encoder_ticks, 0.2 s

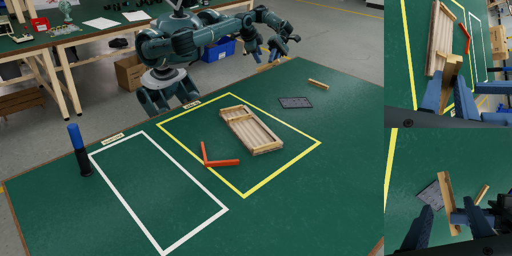R joints 112 15 -90 96 -77 63 -121, 438 104 996, 21 49 -85, -44 82 36, 44. L joints 102 65 -98 104 -40 47 3, 487 150 968, 22 -84 -50, -43 -54 72, 18. Torso joints 255. Base. Camera 1057 -1053 1535, -54 59 -60, 75 67 -1
3324,2220,1026,3138,1176,2761,676,44,3214,2782,933,3237,1595,2578,2085,18,255,0,0,2048

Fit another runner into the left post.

3322,2218,1024,3137,1174,2759,676,44,3214,2782,932,3236,1594,2579,2084,1,255,0,0,2048
